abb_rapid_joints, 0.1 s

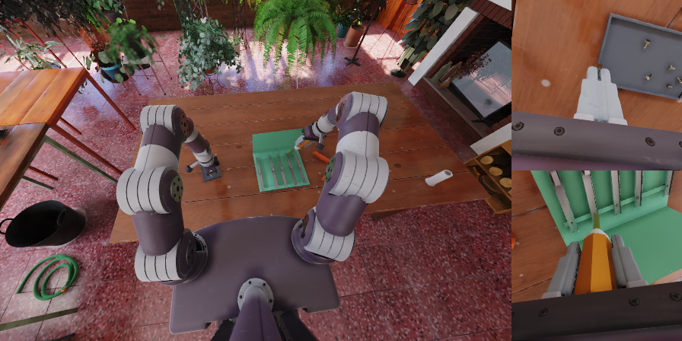R joints 24 35 35 69 34 43 -49, 521 -301 908, 19 33 -92, -2 94 33, 35. L joints -4 42 30 88 5 20 -75, 453 156 815, 0 -3 -100, 96 27 -1, 2. Torso joints 726. Base. Camera 10 -9 1585, 49 -6 -87, -12 -99 0
T_ROB_R: MoveAbsJ [24.1,35.2,35.2,68.8,33.8,43.3,-49.1], vmax, fine, tool0;
T_ROB_R: g_MoveTo 35.2;
T_ROB_L: MoveAbsJ [-3.8,42.2,29.7,88.4,4.7,19.5,-75.2], vmax, fine, tool0;
T_ROB_L: g_MoveTo 1.6;
Set_torso [725.7];
Set_base [0.0,0.0,0.0];

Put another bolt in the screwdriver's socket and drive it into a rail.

T_ROB_R: MoveAbsJ [24.2,36.4,35.7,68.2,34.5,42.4,-50.0], vmax, fine, tool0;
T_ROB_R: g_MoveTo 25.2;
T_ROB_L: MoveAbsJ [-2.9,42.7,30.6,90.0,17.2,17.2,-67.0], vmax, fine, tool0;
T_ROB_L: g_MoveTo 0.0;
Set_torso [736.6];
Set_base [0.0,0.1,0.0];
